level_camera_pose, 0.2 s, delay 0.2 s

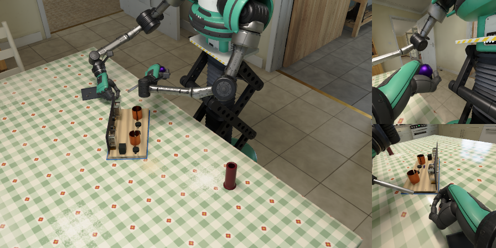R -322 1041 1464, 64 76 -8, -19 5 -98, 0, tips 18 39 106, 20 51 108, 7 43 68, -10 41 61, -22 40 55. L -95 941 1494, 49 66 57, 26 51 -82, 0, tips 35 -64 103, 20 -37 69, 5 -35 69, -10 -31 65, -21 -30 63. Base. Camera 1069, 0 63 77, 100 1 0
R420760616564576492481505402000t500500500i500500500m500500500r500500500l500500500 L476735623549566557526551418000t500500500i500500500m500500500r500500500l500500500 B500500500

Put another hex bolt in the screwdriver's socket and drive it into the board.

R423761614566575504505501400000t499502499i499499499 L474745625547571553520550415000t499499499i502491487m500493488r499491487l500490486
